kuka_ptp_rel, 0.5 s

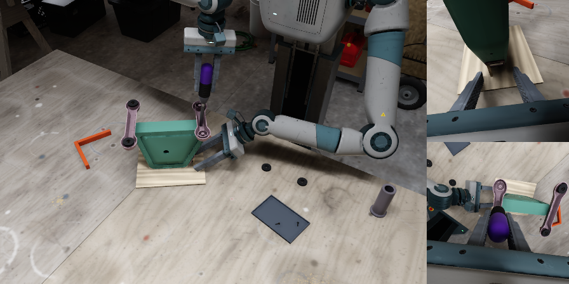R joints 99 26 -89 113 -83 96 -130, 528 -82 328, 5 -8 -100, 60 -80 10, 33. L joints 34 23 -74 108 -165 45 30, 536 -110 22, 48 -65 -59, -81 -59 0, 66. Torso joints 751. Base. Camera 1266 409 976, -61 -38 -70, -53 85 0

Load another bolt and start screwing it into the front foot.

R: GRIP(23.2)
